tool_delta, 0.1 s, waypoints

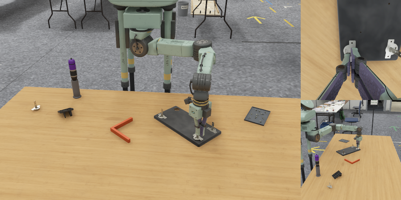R 205 730 994, 3 100 3, 78 -5 62, 0. Base. Camera 788, 0 50 87, 100 1 0

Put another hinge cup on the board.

R500502504504500500500 B500500500
